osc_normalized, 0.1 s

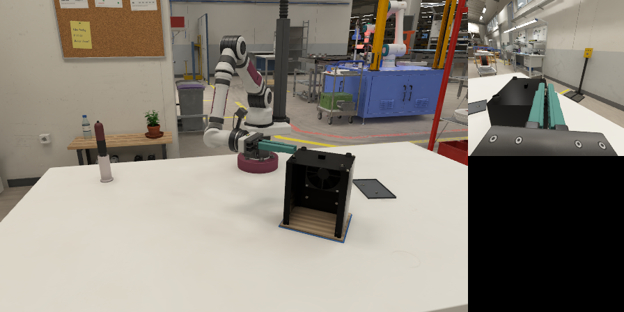R 458 -42 229, 67 74 0, 74 -67 -2, 6. Camera 1206 -345 497, -92 19 -34, 20 98 -1

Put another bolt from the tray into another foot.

[0.002, -0.003, -0.004, 0.000, 0.000, 0.000, 1.00]
